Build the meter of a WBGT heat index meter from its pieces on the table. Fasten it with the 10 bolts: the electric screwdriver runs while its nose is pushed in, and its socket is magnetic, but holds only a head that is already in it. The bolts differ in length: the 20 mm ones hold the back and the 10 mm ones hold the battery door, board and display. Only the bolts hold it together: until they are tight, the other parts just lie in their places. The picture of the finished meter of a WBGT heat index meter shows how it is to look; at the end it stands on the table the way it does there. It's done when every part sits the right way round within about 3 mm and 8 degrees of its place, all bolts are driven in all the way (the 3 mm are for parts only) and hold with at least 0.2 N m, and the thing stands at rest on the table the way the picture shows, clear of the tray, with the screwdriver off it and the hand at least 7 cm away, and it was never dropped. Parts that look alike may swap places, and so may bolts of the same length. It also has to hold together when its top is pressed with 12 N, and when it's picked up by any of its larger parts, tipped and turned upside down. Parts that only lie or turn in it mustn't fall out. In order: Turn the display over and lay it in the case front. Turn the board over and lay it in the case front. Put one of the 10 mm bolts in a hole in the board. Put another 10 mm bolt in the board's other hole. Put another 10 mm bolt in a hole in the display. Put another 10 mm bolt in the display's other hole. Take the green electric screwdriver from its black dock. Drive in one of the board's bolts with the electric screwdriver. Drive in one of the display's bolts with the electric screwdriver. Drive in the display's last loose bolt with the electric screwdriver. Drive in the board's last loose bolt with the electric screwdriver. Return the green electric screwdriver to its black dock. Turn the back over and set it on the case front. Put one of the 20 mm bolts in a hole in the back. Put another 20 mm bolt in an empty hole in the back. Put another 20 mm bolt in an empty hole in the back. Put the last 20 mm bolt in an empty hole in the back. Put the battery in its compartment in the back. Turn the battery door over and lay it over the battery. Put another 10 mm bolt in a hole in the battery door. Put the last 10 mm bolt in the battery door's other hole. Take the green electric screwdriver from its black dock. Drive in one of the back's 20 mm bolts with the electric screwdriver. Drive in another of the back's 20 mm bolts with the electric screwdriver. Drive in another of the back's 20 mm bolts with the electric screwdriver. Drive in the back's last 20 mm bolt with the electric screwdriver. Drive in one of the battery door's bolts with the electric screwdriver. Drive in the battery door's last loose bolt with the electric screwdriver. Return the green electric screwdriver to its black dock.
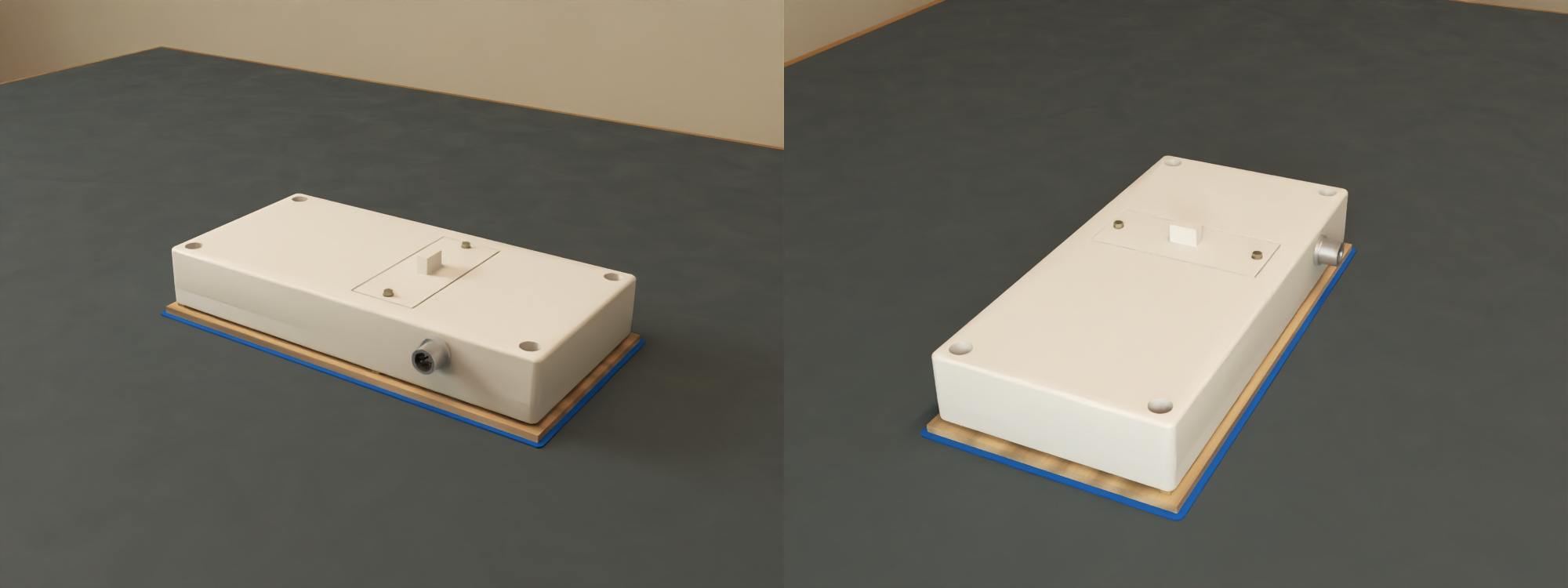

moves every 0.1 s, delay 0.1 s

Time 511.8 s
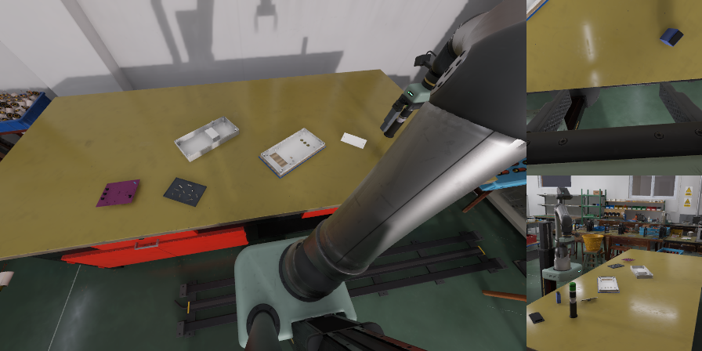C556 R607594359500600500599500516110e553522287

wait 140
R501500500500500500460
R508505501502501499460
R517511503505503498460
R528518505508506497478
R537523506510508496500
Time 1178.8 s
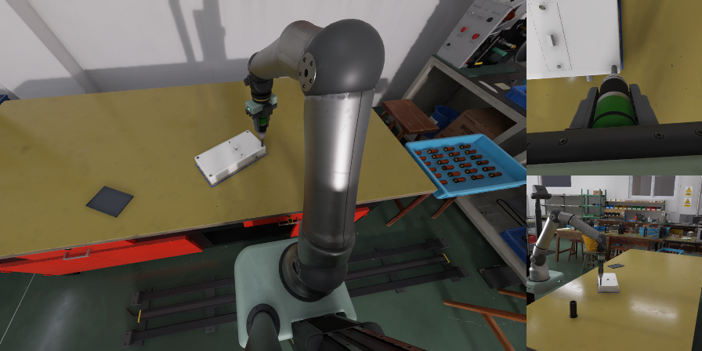C556 R498623391500600500578499563037e524529311

hold
R500505499
R500504500
R500504500
hold
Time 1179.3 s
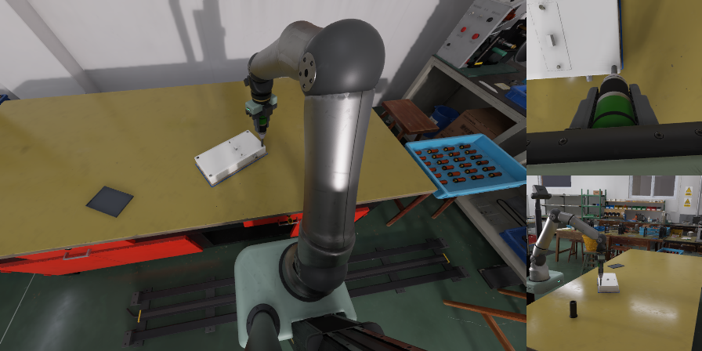C556 R498623391500600500578499563037e524529311

hold
R500504499
hold
hold
hold
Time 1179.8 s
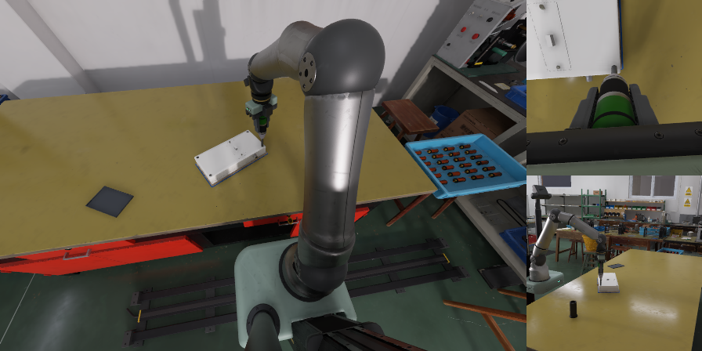C556 R498623391500600501578499563037e524529311

hold
R500505499
hold
hold
R500504500
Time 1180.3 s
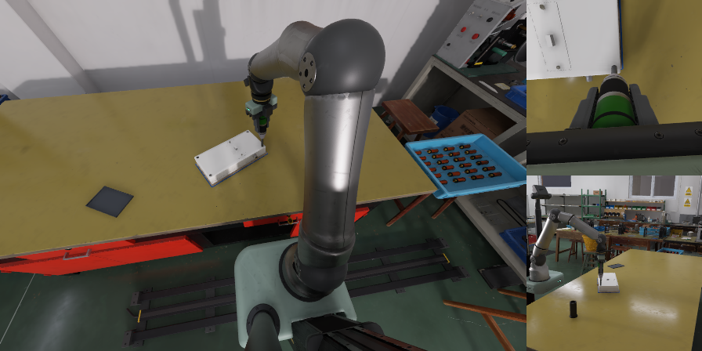C556 R498623391500600501578499563037e524529311

hold
hold
hold
R500505499
hold
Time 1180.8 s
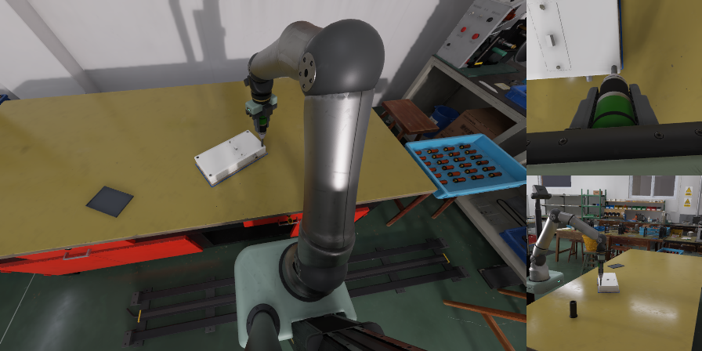C556 R498623391500600500578499563037e524529311

hold
R500504500
hold
hold
hold
hold
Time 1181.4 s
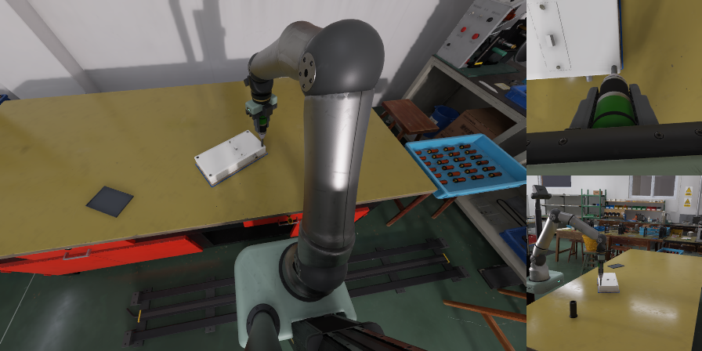C556 R498623391500600500578499563037e524529311

hold
hold
hold
R500504499
R500500499500498500500
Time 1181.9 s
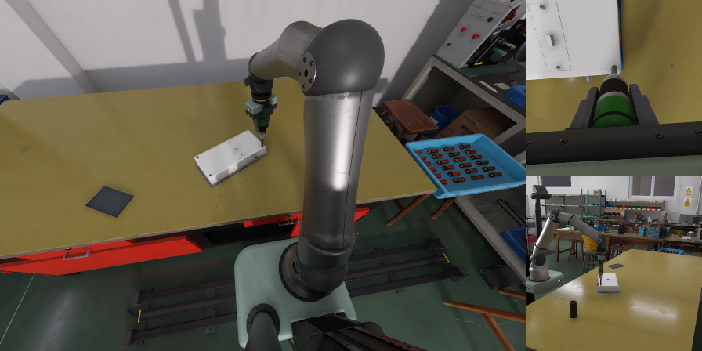C556 R498623391500600500578500563037e524529311

R499496499500497500500
R499493500499498500500
R499492500
R499492499
hold
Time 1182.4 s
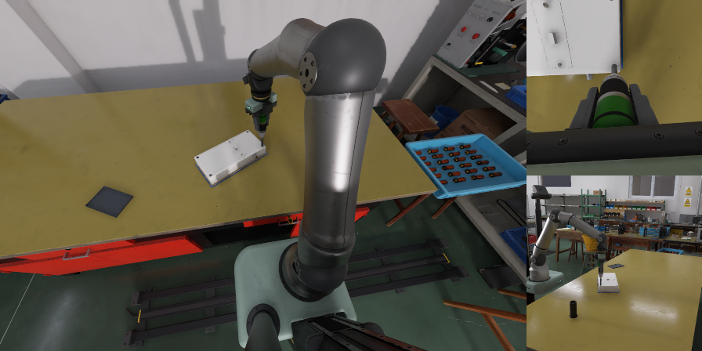C556 R498621391501600500576499565037e524529311

hold
hold
hold
hold
hold
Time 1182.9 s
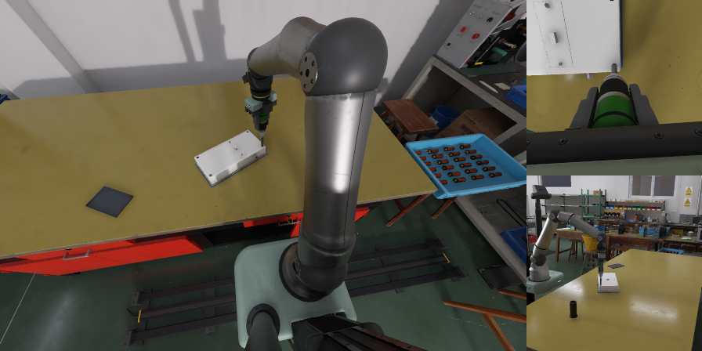C556 R498620391501600500576499565037e524529310

hold
R500498500
R500489500
R497480499500499501500
R483480495500496501500
R468485491500493500500
R458491490500491500500
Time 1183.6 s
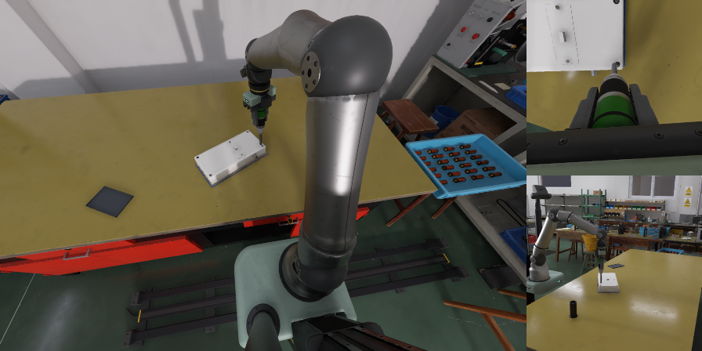C556 R495614390500600500574500567037e524528308

R455494489500490500500
R455496490500490500500
R454496489500490501500
R454497488500490501500
R454497487500490500500
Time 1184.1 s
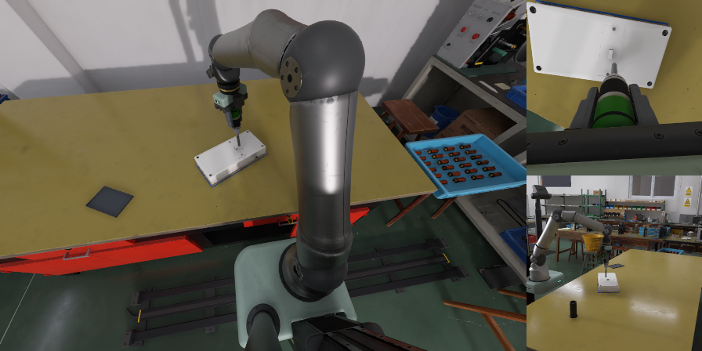C556 R471611384500600500560500580037e517529309

R453497487500490500500
R453497488499490500500
R454498489500490501500
R455499490500490501500
R457499489500491500500
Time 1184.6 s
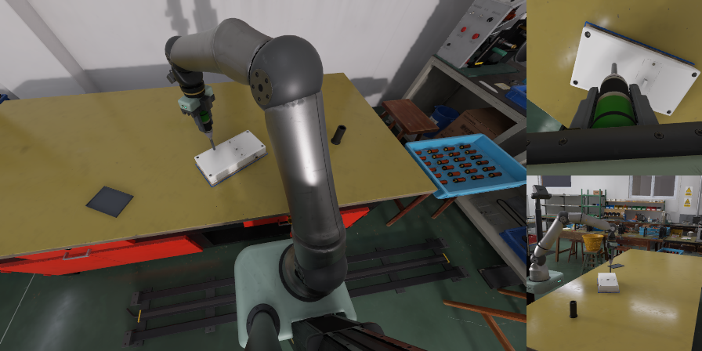C556 R445610378500600499544501590037e507534313

R462502490500492500500
R476508494500495501500
R489514498500498501500
R497510499
hold
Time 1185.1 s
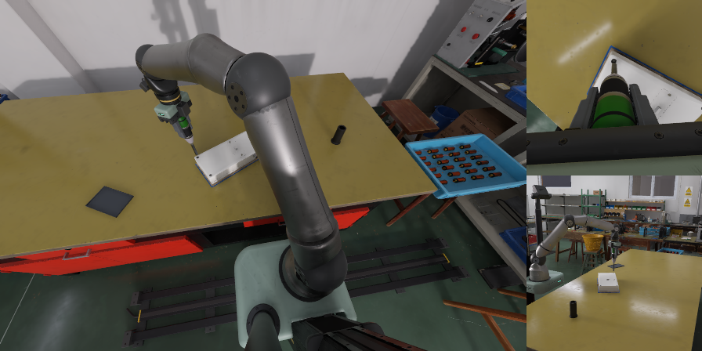C556 R428614374499600499533501594037e498540316

hold
hold
R500499500
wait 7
R500502500
R500504501
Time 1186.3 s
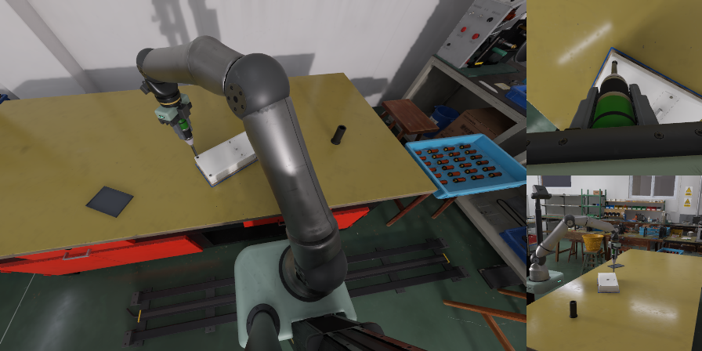C556 R428615374499600499533501594037e498540317

R500505501
R500505500
R500505500
R500505500
R500504501
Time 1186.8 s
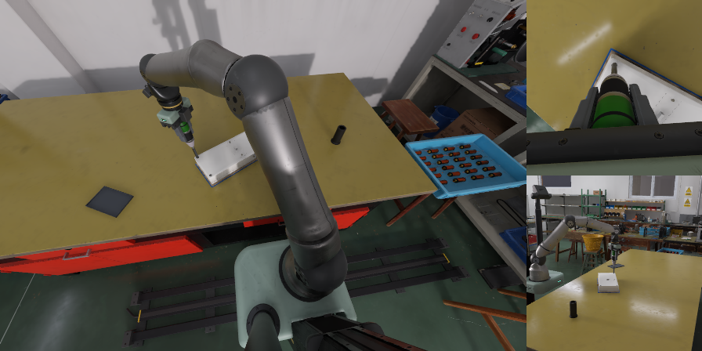C556 R428619374499600499533501594037e497541317

R500504501
R500504501
R500506500
R500505500
hold
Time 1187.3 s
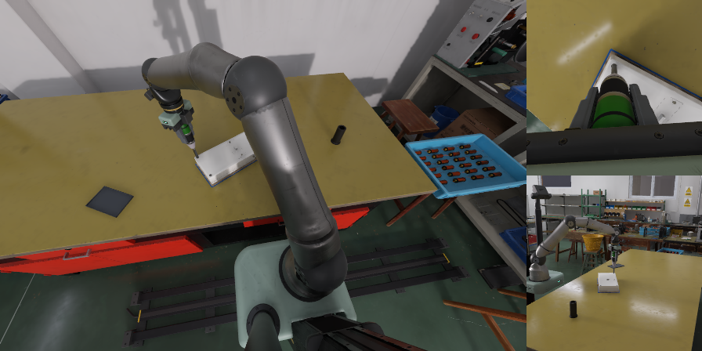C556 R428621374499600499533501594037e497541318

R500502500
R500503500
R500503500
R500503500
R500504500
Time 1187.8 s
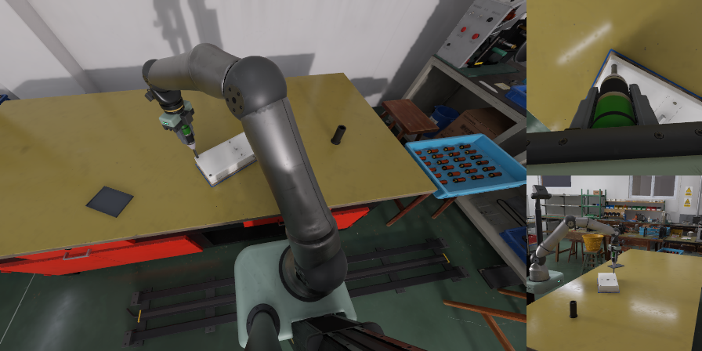C556 R428621374499600499533501594037e497541318

hold
hold
R500504501
hold
hold
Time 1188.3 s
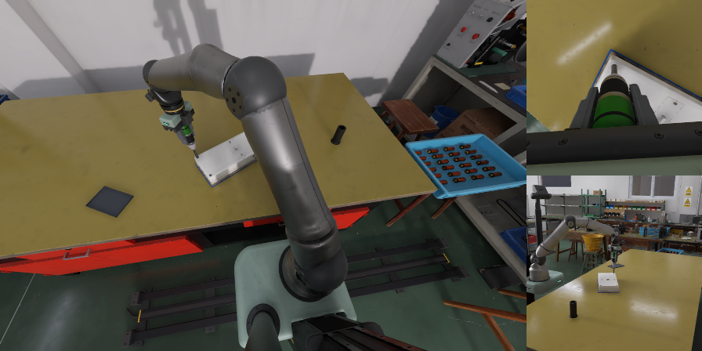C556 R428622374499600499533501594037e497542318

R499504500
hold
R500504500
R500504501
R500505501
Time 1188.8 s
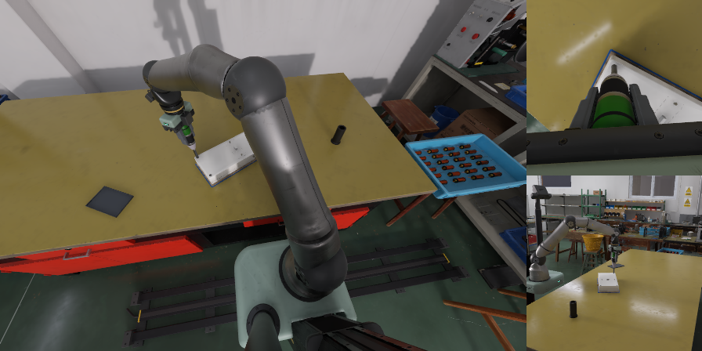C556 R428622374499600499533501594037e496542318

hold
hold
hold
hold
hold
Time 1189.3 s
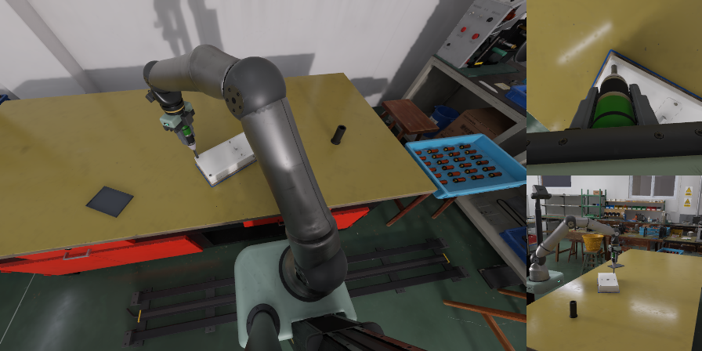C556 R428622374499600499533501594037e496542318

hold
R500505500
hold
hold
hold
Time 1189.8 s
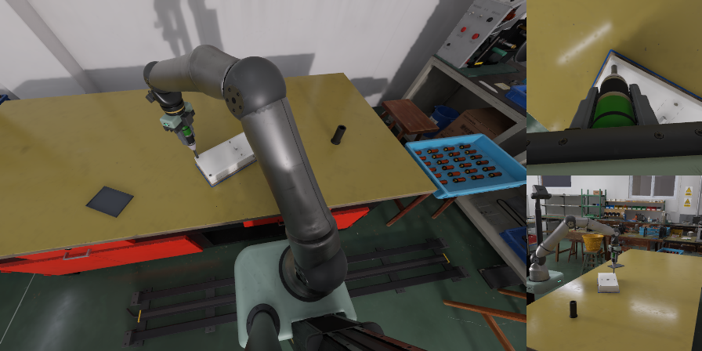C556 R428622374499600499533501594037e496542318

hold
hold
hold
R499505501
hold
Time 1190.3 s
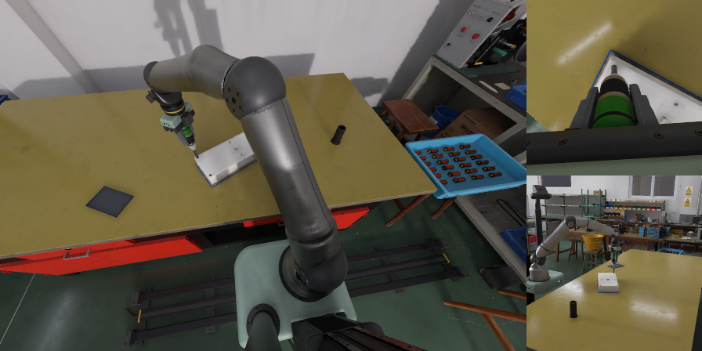C556 R428622374499600499533501594037e496542318

R500504501
hold
hold
hold
hold
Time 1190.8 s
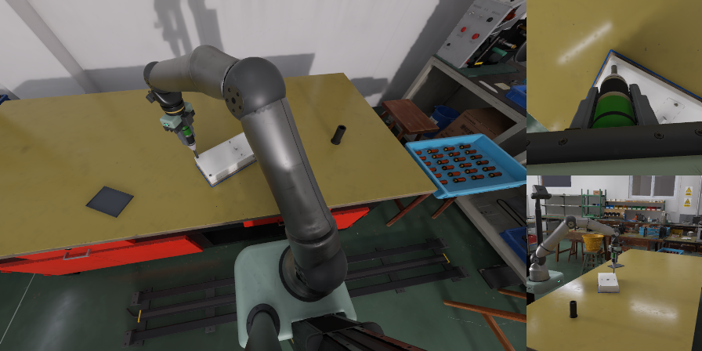C556 R428623374499600499533502594037e496542319

hold
R500505500
hold
hold
R499503501
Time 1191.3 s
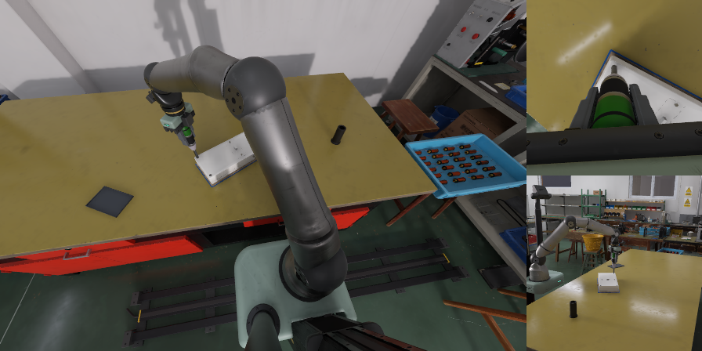C556 R428623374499600499533501594037e496542319

R499504501
hold
hold
hold
R500504501
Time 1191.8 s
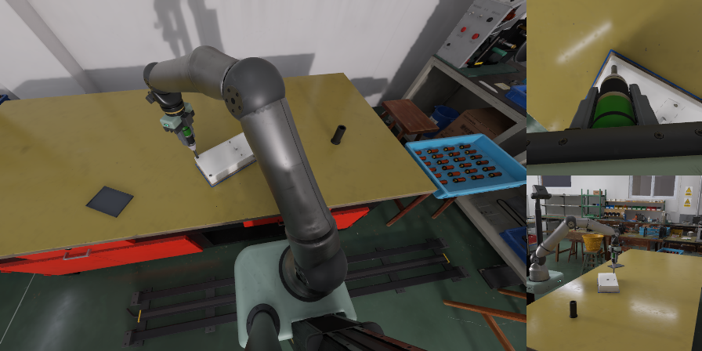C556 R428623374500600499533501595037e496542319

hold
R500505501
hold
hold
hold
hold
hold
hold
R500505501
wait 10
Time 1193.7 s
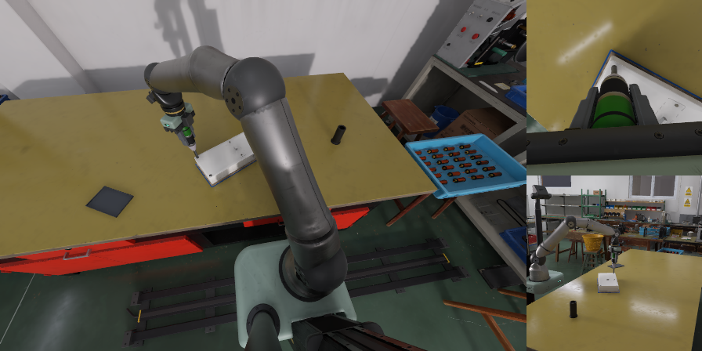C556 R428623374499600499533502594037e496542319

hold
hold
hold
hold
Re494500494
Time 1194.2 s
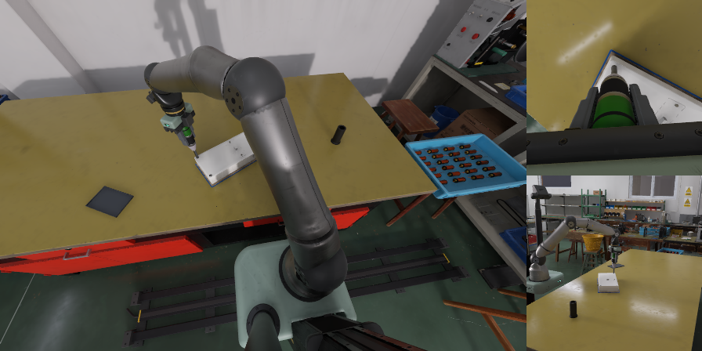C556 R428623374499600499533502594037e496542319

hold
R499501500501498500500
R500496499501496500500
R500493499
R500492499
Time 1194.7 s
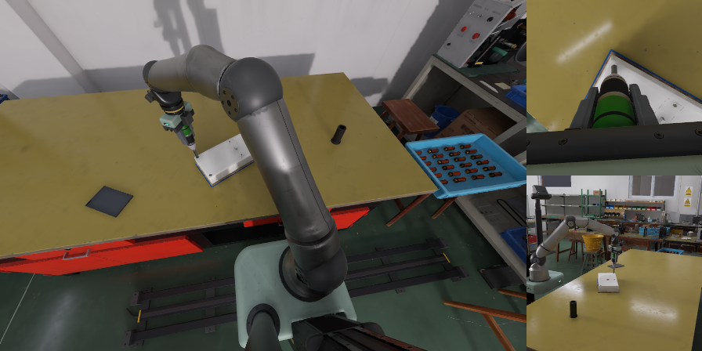C556 R428622374500600499530501595037e495541317

R500491500
hold
hold
hold
hold
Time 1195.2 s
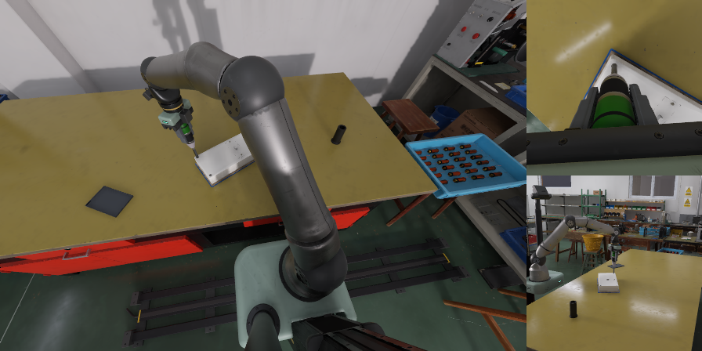C556 R428620374499600499530501595037e496541316

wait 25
R500495500
R500486500
R504479494500503500500
R513479481500511500500
R521483470500518500500
R526489465500522499500
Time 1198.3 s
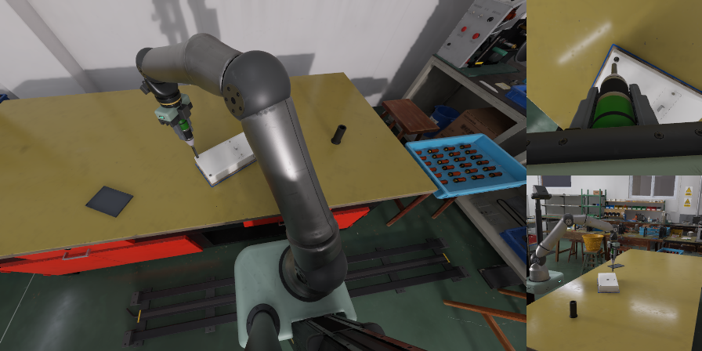C556 R430613370499600499537501593037e498536312

R528495465500523499500
R527498467500522500500
R523502473500518500500
R513510483499511499500
R505514492499505499500
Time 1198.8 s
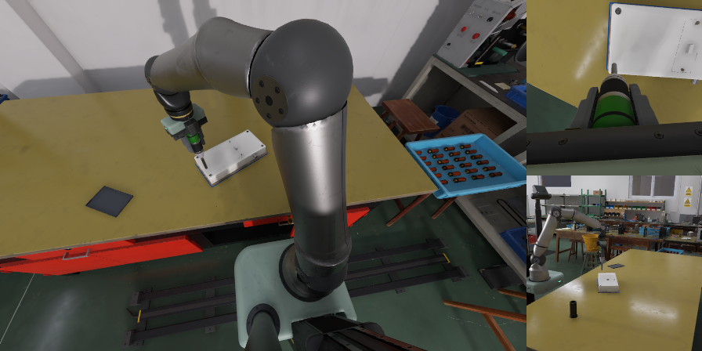C556 R445611353499600501570500571037e509525295

hold
hold
hold
R500499500
hold
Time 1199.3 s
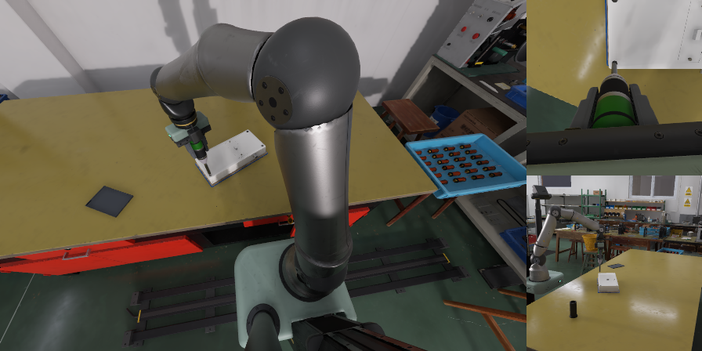C556 R446615351500600500573500568037e510525294

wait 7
R500501500
R500503500
R500504500
R500504500
R501505500
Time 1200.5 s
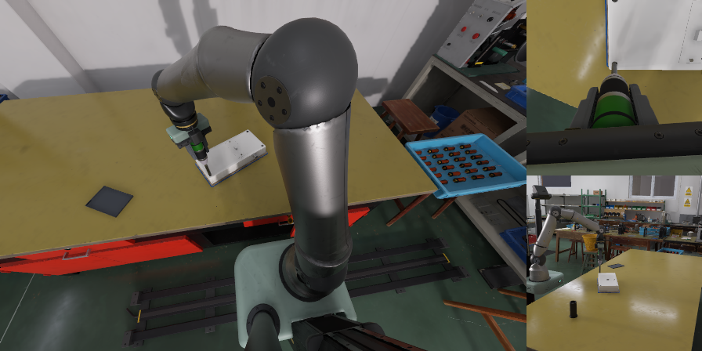C556 R446616351500600500573500568037e509525294

R501505500
R501505500
R500505501
R500504501
R500504500
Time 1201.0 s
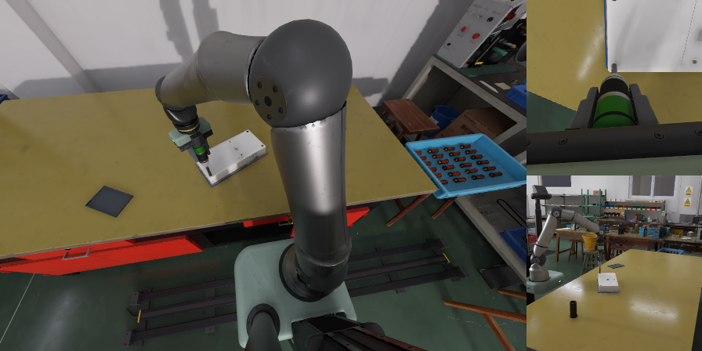C556 R446620351500600500573500568037e509525295

R500505500
R500506500
hold
hold
hold
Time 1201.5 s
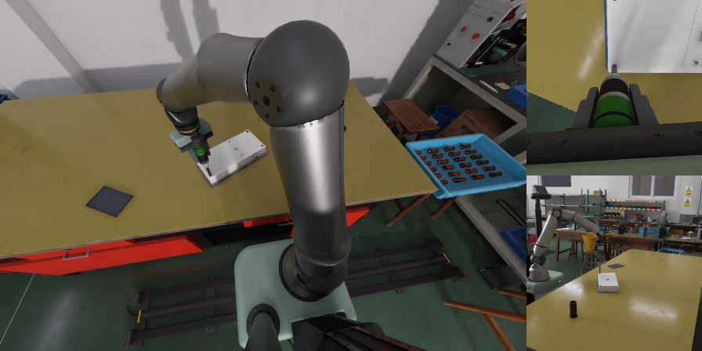C556 R446621351500600499573500568037e508526296

R500504500
R500504500
R500504500
hold
R500504500
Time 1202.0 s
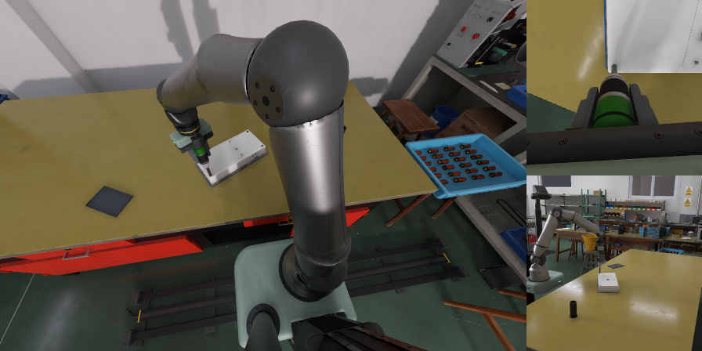C556 R446621351500600500573500568037e508526296

hold
R500504500
hold
R500504500
R500505500
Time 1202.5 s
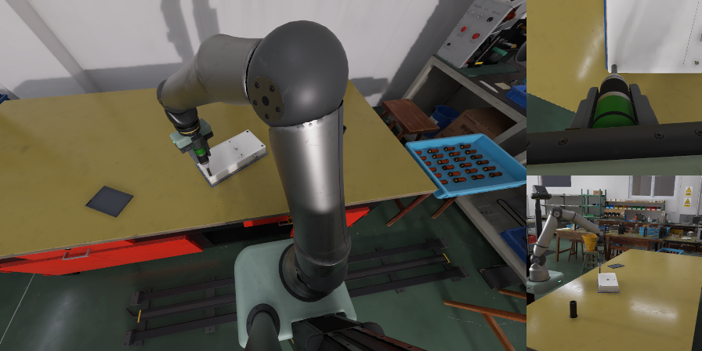C556 R446621351500600500573500568037e508526296

hold
hold
hold
hold
R500504500
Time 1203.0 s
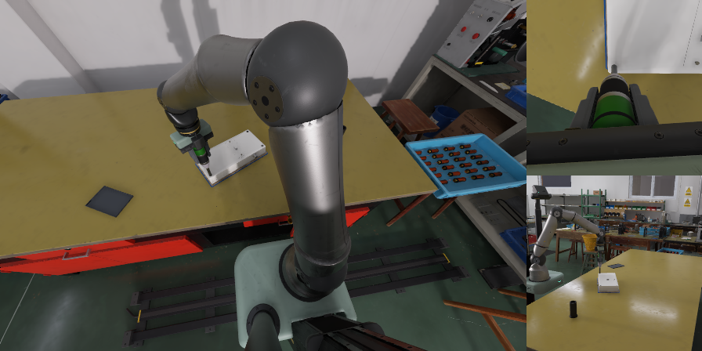C556 R446622351500600500573500568037e508526296

hold
R500505500
hold
hold
hold
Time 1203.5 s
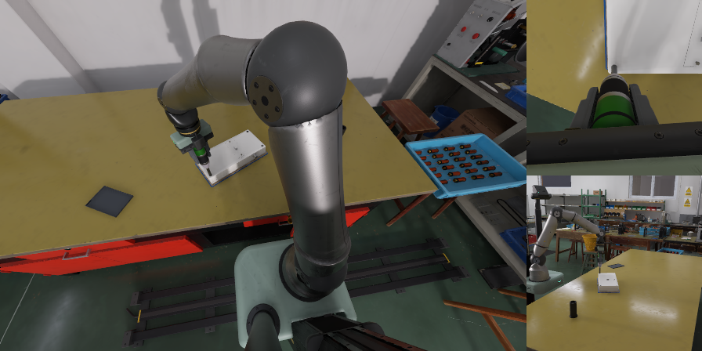C556 R446622351500600500573500568037e508526296

hold
hold
R500505500
hold
hold
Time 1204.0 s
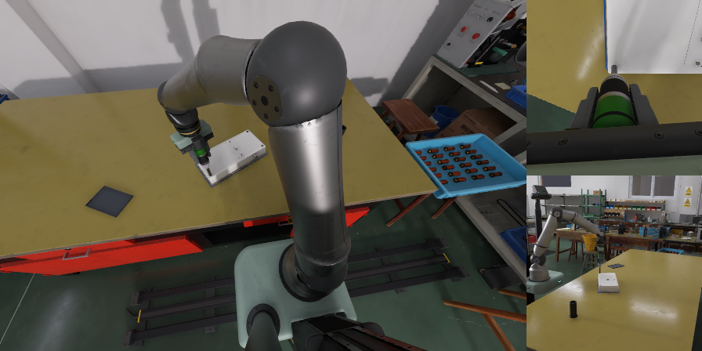C556 R446622351500600500573500568037e508526297

hold
hold
hold
R500505500
hold
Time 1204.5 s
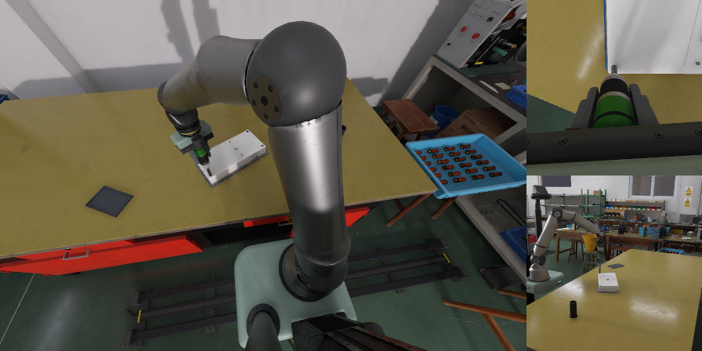C556 R446622351500600500573500568037e508526297

hold
hold
hold
hold
hold
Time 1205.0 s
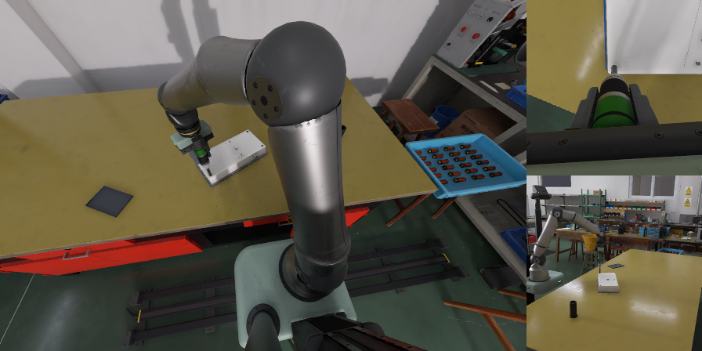C556 R446623351500600500573500568037e508526297

R500505500
hold
hold
hold
hold
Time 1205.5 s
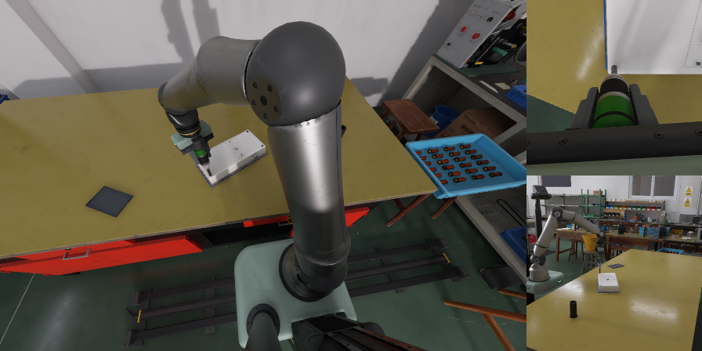C556 R446623351500600500573500568037e508526297

hold
hold
hold
R500505500
hold
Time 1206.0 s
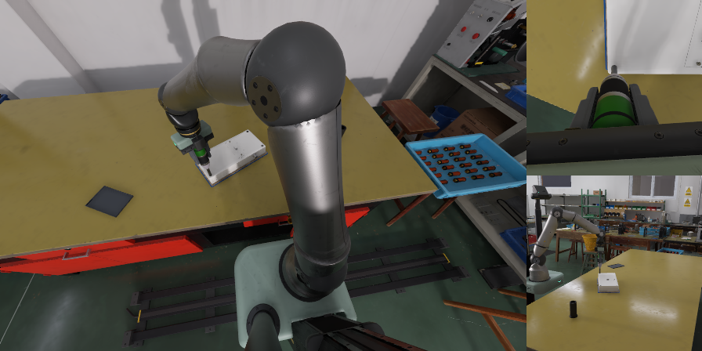C556 R446623351500600500573500568037e508526297

hold
hold
hold
hold
hold
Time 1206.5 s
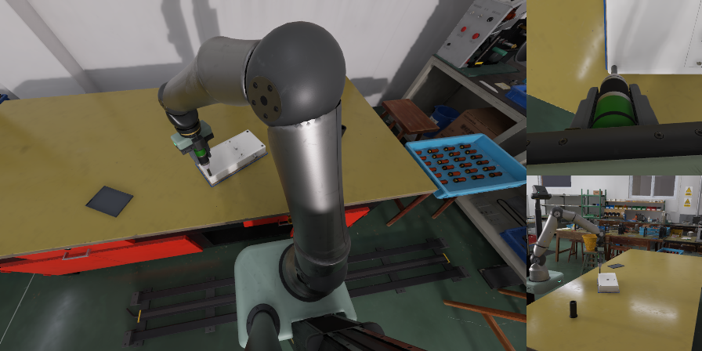C556 R446623351500600500573500568037e508526297

R500504500
hold
hold
R500505500
hold
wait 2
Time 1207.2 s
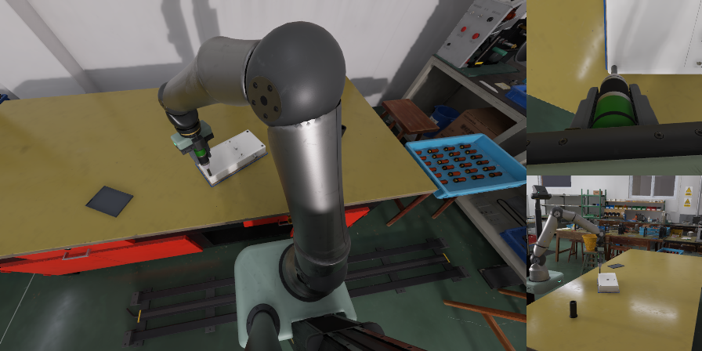C556 R446623351500600500573500568037e508526297

hold
hold
hold
hold
R500504500
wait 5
R500502500500499500500
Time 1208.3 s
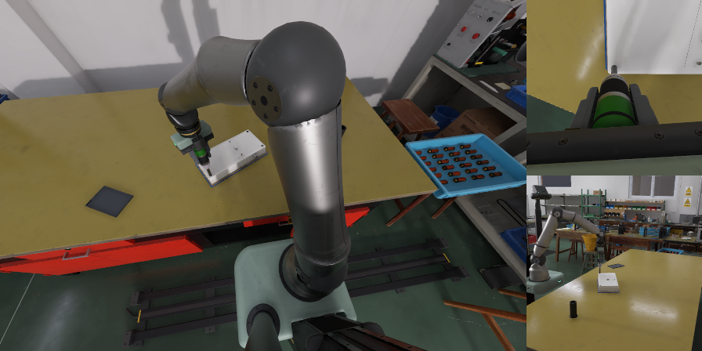C556 R446623351500600500573500568037e508526297

R500498500500497500500
R501494500
R501492500
R500491500500499500500
R500494500
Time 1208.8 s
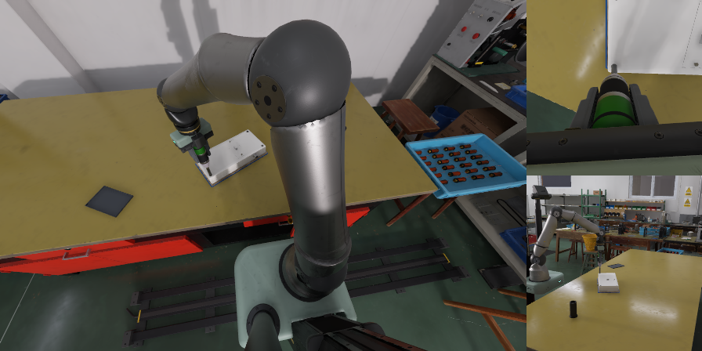C556 R446620351500600500571500570037e509526296

hold
hold
hold
hold
hold
hold
